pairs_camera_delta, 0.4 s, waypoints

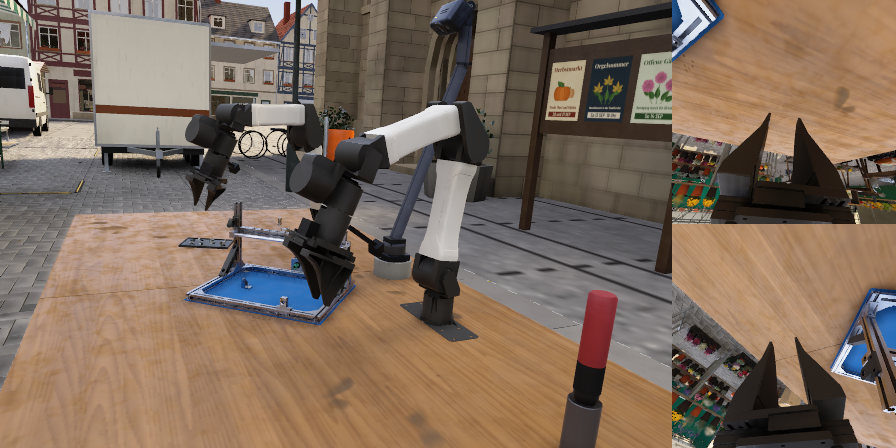R -350 -52 1296, -43 90 11, 90 43 0, 28. L -22 125 860, -39 92 -3, 55 21 -81, 34. Camera 408, 5 -98 -21

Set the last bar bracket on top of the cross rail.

R: position x=+27 y=+14 z=-77 rotation rx=+6.6 ry=-18.1 rz=-0.5 grip=+1 | L: position x=+56 y=-4 z=-22 rotation rx=+2.5 ry=-8.2 rz=-5.7 grip=-1
